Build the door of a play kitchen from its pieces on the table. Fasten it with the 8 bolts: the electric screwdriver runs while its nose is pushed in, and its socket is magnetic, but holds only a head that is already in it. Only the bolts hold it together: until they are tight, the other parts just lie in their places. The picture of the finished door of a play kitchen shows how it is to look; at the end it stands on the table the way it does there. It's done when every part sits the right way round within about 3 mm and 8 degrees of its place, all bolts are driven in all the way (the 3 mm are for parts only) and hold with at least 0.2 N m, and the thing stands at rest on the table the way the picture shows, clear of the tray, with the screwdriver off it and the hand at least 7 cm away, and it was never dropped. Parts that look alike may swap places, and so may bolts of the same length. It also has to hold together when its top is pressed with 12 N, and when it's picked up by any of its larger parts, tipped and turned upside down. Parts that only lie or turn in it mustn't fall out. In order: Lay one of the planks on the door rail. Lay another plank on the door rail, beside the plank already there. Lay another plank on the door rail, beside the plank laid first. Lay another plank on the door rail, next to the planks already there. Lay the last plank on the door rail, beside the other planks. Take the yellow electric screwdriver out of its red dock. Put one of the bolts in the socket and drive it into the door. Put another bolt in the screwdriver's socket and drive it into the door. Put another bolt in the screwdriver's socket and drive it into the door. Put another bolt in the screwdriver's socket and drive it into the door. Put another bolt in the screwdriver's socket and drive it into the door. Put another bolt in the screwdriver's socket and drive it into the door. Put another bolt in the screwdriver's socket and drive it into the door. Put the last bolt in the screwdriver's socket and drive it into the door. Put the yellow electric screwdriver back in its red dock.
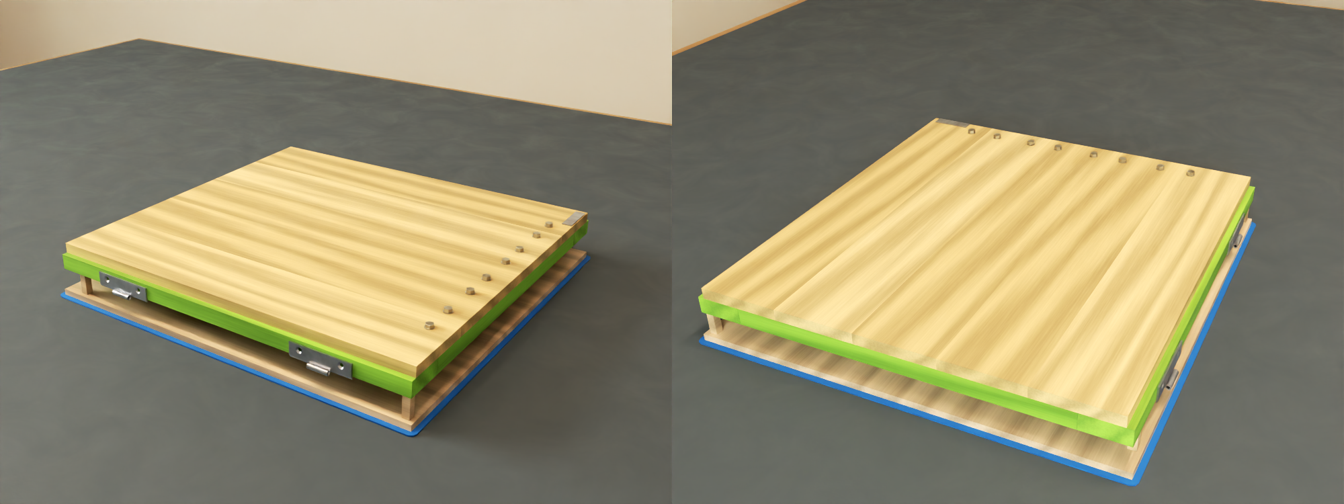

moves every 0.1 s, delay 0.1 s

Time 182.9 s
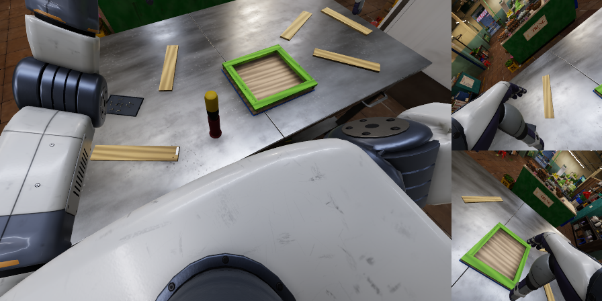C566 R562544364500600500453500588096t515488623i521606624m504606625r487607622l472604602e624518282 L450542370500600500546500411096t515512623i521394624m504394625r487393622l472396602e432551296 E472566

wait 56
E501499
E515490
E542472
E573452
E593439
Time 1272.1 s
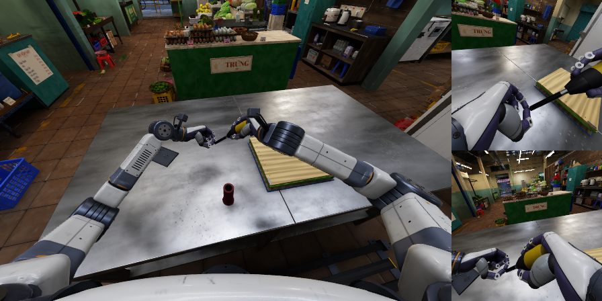C548 R506594356433569526524486596027t515524624i524566625m506566625r490543556l478542551e607591291 L487619364571566475471495404000t518459605i519446607m507455564r490458557l479459552e406612284 E500548

L501499497
L500498495
Rt504529490 L499498495
L500498496
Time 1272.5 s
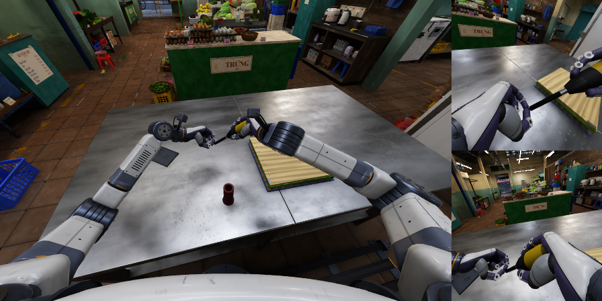C548 R506594356433569526523487596027t515524624i524565625m506566625r490543556l478542551e607591291 L486618363571566475471495404000t518459605i519446607m507455564r490458557l479459552e405612283 E500548

hold
hold
hold
Lt500498499
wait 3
Le507506498
hold
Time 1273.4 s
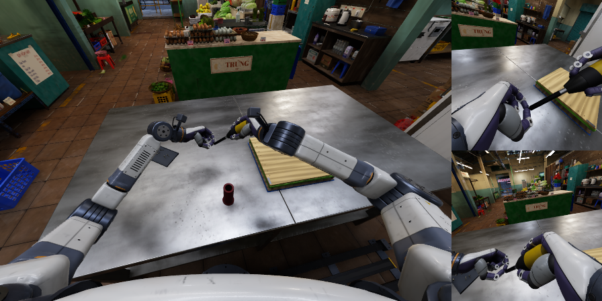C548 R506594356432569526523487596027t515524624i524565625m506566625r490543556l478542551e607591290 L486618362571566475471495404000t518459606i519446607m507455564r490458557l479459552e405613283 E500548

Li501504498
Rt504529490
hold
hold
Rm500488495 L502499499
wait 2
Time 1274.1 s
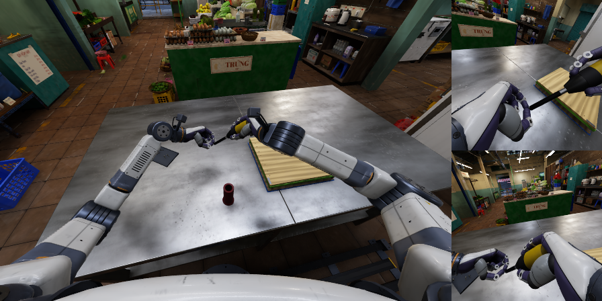C548 R506594356432569526523487596027t515524624i524565625m506566625r490543556l478542551e607591291 L486618362571566475471495404000t518459606i519446607m507455564r490458557l479459552e406614283 E500548

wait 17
Lt500497498i501505497
L502499501t500494497i501508496
L503499502501500501500t501491495i502510494
L504498501500499502500m500500499r500499499l500500499
Rt505529490 L504496499500498502500t501490494i502510494
L504495498499498503500r500499499
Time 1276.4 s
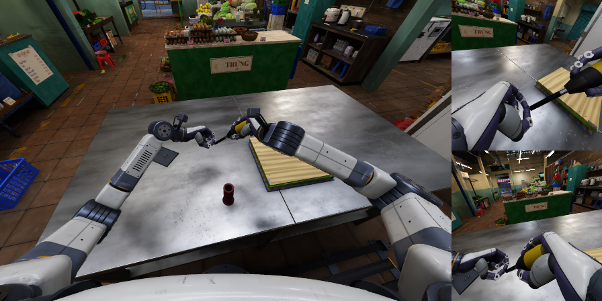C548 R506594356433569526524487596027t515524624i524565625m506566625r490543556l478542551e607591290 L486618363570567476472494404000t518459606i519446607m507455564r490457557l478459552e407613283 E500548

L504496498499497505500
Rt504529490 L504496498499496507500m500499499l500499500
L503497498498496507500
L503497499499497505500r500500499
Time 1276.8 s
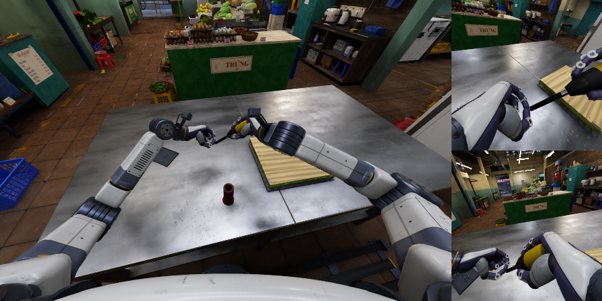C548 R507594356433569526523487596027t516524624i524565625m506566625r490543556l478542551e607591290 L487618363566572478478491403000t517459606i520446608m507455563r490457556l478458551e406612285 E500548

hold
L503498499501502496500
L502499499501505492500i501511493
L502500499501506489500
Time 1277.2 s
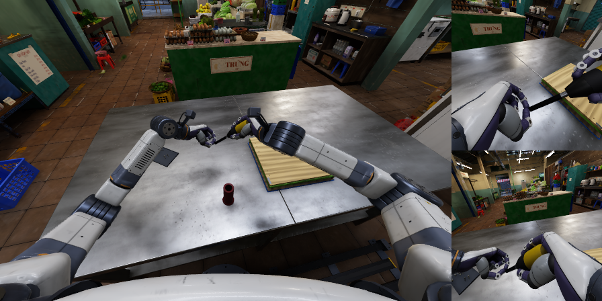C548 R506594356433569526524487596027t516524624i524565625m506566625r490543556l478542551e607591291 L487618363566572478478490403000t517459606i520446608m507455563r490457556l478458551e406612285 E500548

L503499499502505489500
L502500499502503493500
L501500499
Rt503529490 L501500499501501501500
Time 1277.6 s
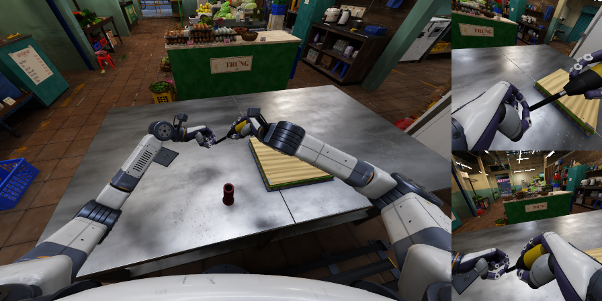C548 R506594356433569526523487596027t516524624i524565625m505566625r490543556l478542551e607591291 L487618363573564475472495404000t516458605i519446608m507455563r490457556l478458551e407614283 E500548

Lt503491495
hold
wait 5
L501498500t503494496i502509494
Rt504529490 Lt503496497i502507495
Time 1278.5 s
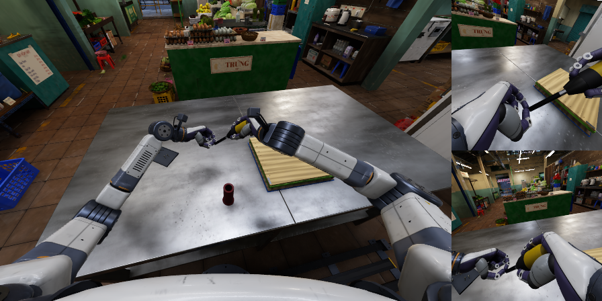C548 R506594356433569526523487596027t515524624i524565625m505566625r490543556l478542551e607591291 L487618363572565475471495404000t516459606i519446608m507455563r490457556l478458551e407614283 E500548

L500498500t502497498i501506496
L501499500t502498499i501505497
L500500501t501498500i500504498m500501501r500500501l501501500
L499501501t502498500i501503498m500501502r500501502l501501501
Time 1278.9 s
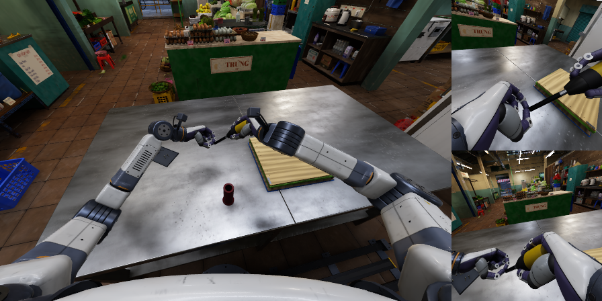C548 R506594356433569526523487596027t515524624i524565625m506566625r490543556l478542551e607591291 L486618363572565475471495404000t517459605i519447608m507455563r490457556l478458551e407614283 E500548

L497502501t501499500m500501503l501501502
L495504501i500502499m500501503r500501502l500501502
L495505502m500500503r500501502l500501502
L495506502i500501499m500500503r500501502l500501502
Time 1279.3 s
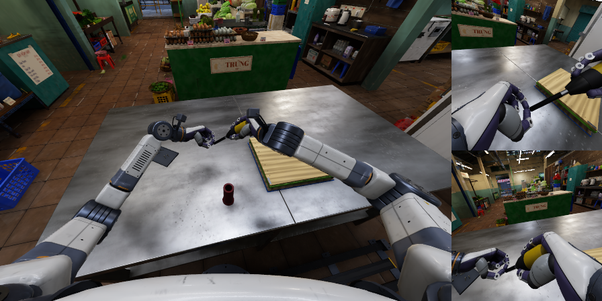C548 R506595356432569526523487596027t516524624i524565625m506566625r490543556l478542551e607591291 L485619364572565475471495404000t518460606i519447608m507456566r490458558l478459553e406614283 E500548

L495507502r500500502
L494507502
Ri498487496 L495505502m500500501r500500501l501500501
Lr500500501
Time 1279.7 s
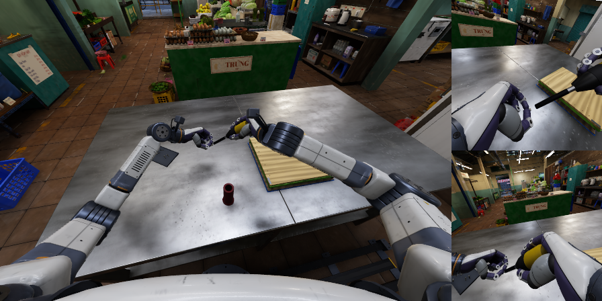C548 R506595356432569526524487596027t516524624i524565625m506566625r490543556l478542551e607591291 L483622365572565475471495404000t518460606i519447607m507456568r490459561l478460555e406614282 E500548

hold
Lm500500501l500500501
Rt503529490
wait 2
Lr500501501
hold
L501499499t500497498i500503498m500500499r500500499l500500499
L501498498t500496498m500500498r500499498l500499498
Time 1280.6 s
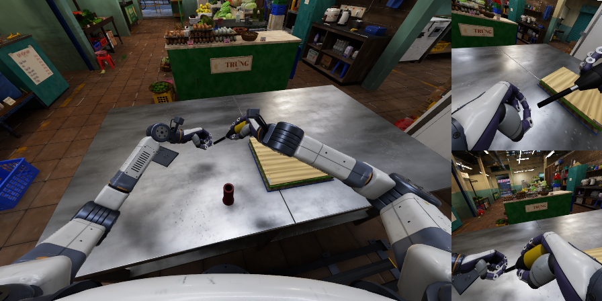C548 R506595356432569526524487596027t516524624i524565625m506566625r490543556l478542551e607591291 L483622365572565475471495404000t518460606i519447607m507456570r490459562l479460556e406614282 E500548

L502498498m500500497r500500497
L502497498m500500497r500500497l500499498
L503497499t501496498m500500497r499499498l500499498
L503497499
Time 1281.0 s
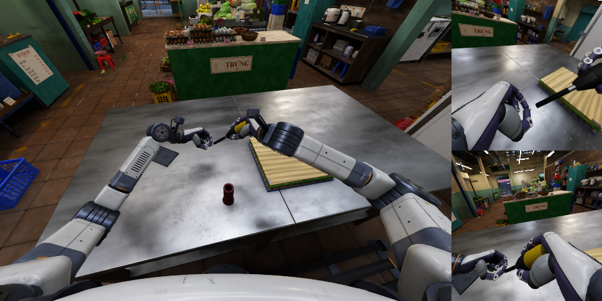C548 R506595356432569526524487596027t516524624i524565625m506566625r490543556l478542551e607591291 L483621364572565475471495404000t518460606i519447607m507456566r490459559l478459554e406614282 E500548

Lr500499499
hold
L500499500
hold
hold
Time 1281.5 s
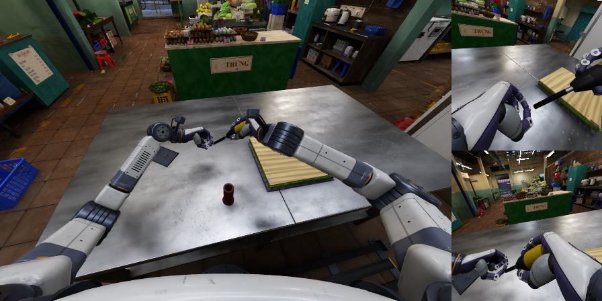C548 R506595356432569526524487596027t516524624i524565625m506566625r490543556l478542551e607591291 L484621364572565475471495404000t518459606i519447607m507456565r490458558l478459553e406614283 E500548

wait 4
Lt500496498
hold
hold
hold
Rt502529490 Li501504498
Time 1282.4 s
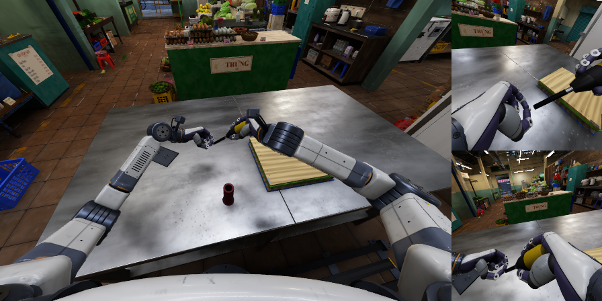C548 R506595356432569526524487596027t516524624i524565625m506566625r490543556l478542551e607591291 L484621364572565475471495404000t518459606i519446607m507456565r490458558l478459553e406614283 E500548

hold
hold
Rt503529490
hold
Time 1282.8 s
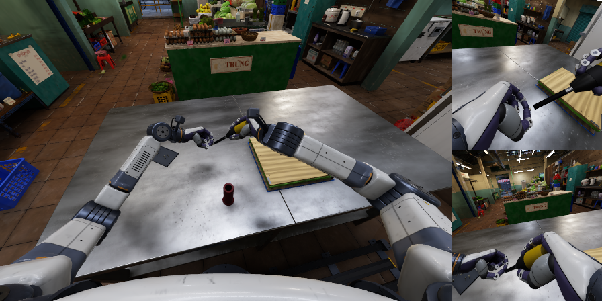C548 R506595356432569526524487596027t515524624i524565625m506566625r490543556l478542551e607591291 L484621364572565475471495404000t518459606i519446608m507456565r490458558l478459553e406614283 E500548

hold
hold
hold
hold
hold
hold
hold
hold
hold
hold
hold
hold
hold
hold
hold
hold
hold
hold
hold
hold
hold
hold
hold
hold
Rt504529490
hold
hold
Rt503529490
hold
hold
hold
hold
Rm500489496
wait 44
Ri498486496
Lt500496497
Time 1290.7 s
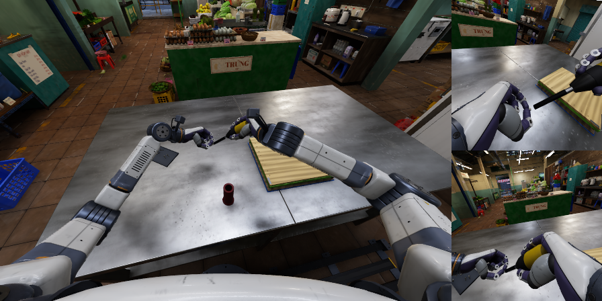C548 R506595356432569526524487596027t515524624i524565625m506566625r490543556l478542551e607591291 L484621364572565475471495404000t518459606i519446608m507456565r490458558l478459553e406614283 E500548

hold
hold
hold
Lt500496498
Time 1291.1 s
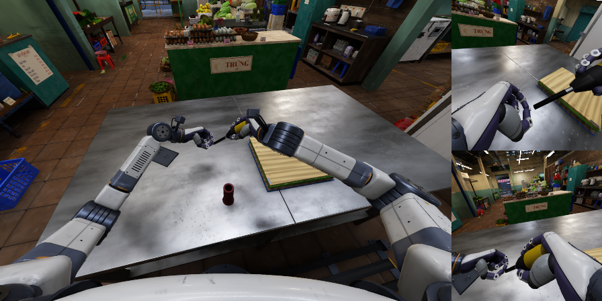C548 R506595356432569526524487596027t515524624i524565625m506566625r490543556l478542551e607591291 L484621364572565475471495404000t518459606i519446608m507456565r490458558l478459553e406614283 E500548

hold
hold
hold
hold
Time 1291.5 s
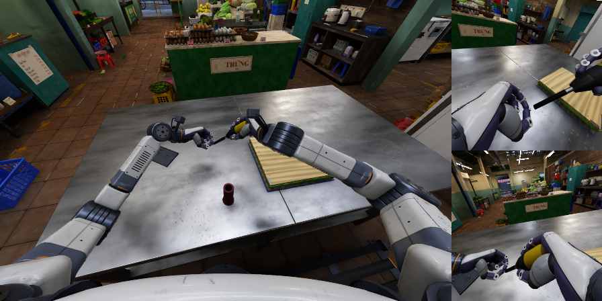C548 R506595356432569526524487596027t515524624i524565625m506566625r490543556l478542551e607591291 L484621364572565475471495404000t517459606i519446608m507456565r490458558l478459553e406614283 E500548

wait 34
Ri497486495
hold
Lt501496498
hold
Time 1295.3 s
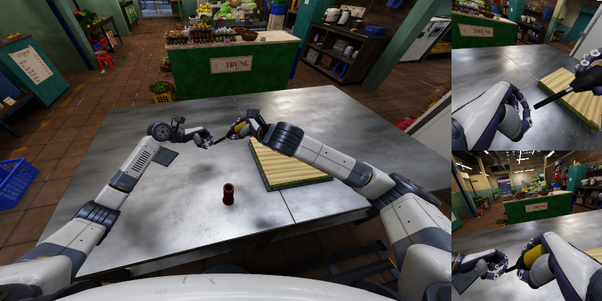C548 R506595356432569526524487596027t515524624i523566625m505566625r490543556l478542551e607591291 L484621364572565475471495404000t517459606i519446608m507456565r490458558l478459553e406614283 E500548

hold
Rt502529490
hold
hold
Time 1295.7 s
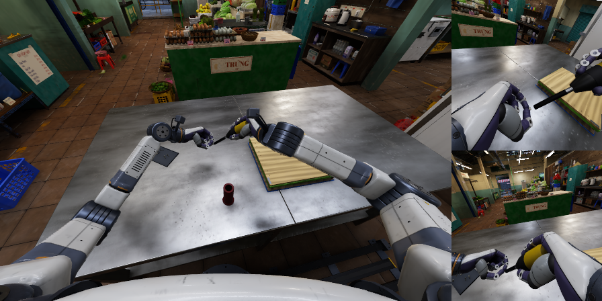C548 R506595356432569526524487596027t515524624i523565625m505566625r490543556l478542551e607591291 L484621364572565475471495404000t518459606i519447608m507456565r490458558l478459553e406614283 E500548

Rt503529490
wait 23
Ri499486496
hold
hold
hold
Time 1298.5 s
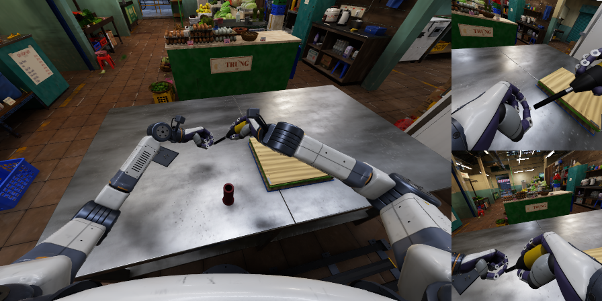C548 R506595356432569526524487596027t515524624i524565625m505566625r490543556l478542551e607591291 L484621364572565475471495404000t518459606i519447608m507456565r490458558l478459553e406614283 E500548

hold
Lt501497498
hold
Rt504529490
hold
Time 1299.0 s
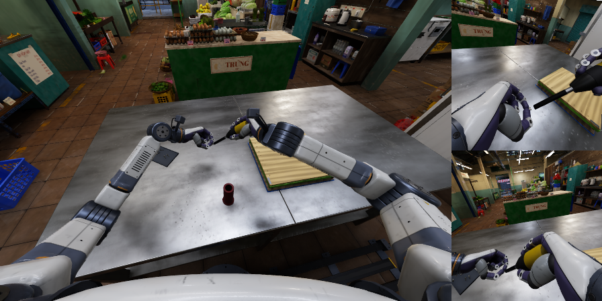C548 R506595356432569526524487596027t515524624i524565625m505566625r490543556l478542551e607591291 L484621364572565475471495404000t518460606i519447607m507456565r490458558l478459553e406614283 E500548

hold
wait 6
Ri497486495
hold
hold
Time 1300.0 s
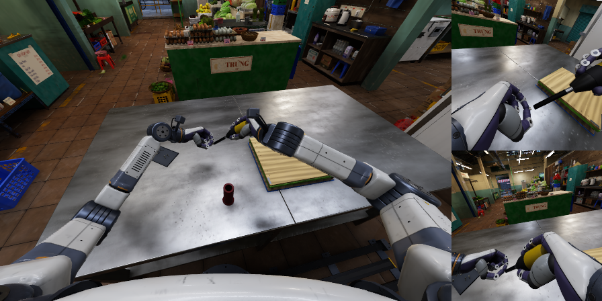C548 R506595356432569526524487596027t515524624i523565625m505566625r490543556l478542551e607591291 L484621364572565475471495404000t518460606i519447607m507456565r490458558l478459553e406614283 E500548

hold
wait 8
Lt500496498
hold
hold
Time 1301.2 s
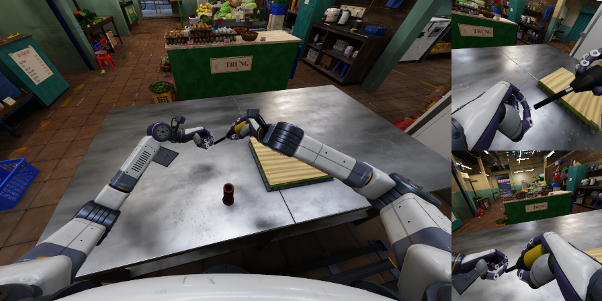C548 R506595356432569526524487596027t515524624i523565625m505566625r490543556l478542551e607591291 L484621364572565475471495404000t518460606i519447607m507456565r490458558l478459553e406614283 E500548

hold
hold
hold
Rt503529490
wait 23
Ri499486496
hold
hold
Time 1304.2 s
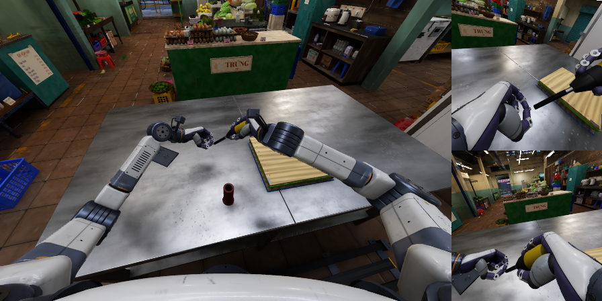C548 R506595356432569526524487596027t515524624i523565625m505566625r490543556l478542551e607591291 L484621364572565475471495404000t518459606i519447607m507456565r490458558l478459553e406614283 E500548

Lt501496498
hold
hold
hold
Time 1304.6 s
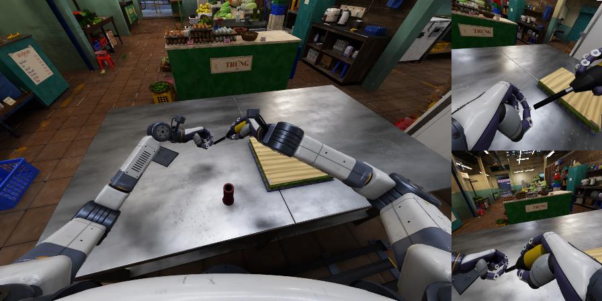C548 R506595356432569526524487596027t515524624i524565625m505566625r490543556l478542551e607591291 L484621364572565475471495404000t518459606i519447607m507456565r490458558l478459553e406614283 E500548

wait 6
Ri497486495
hold
hold
hold
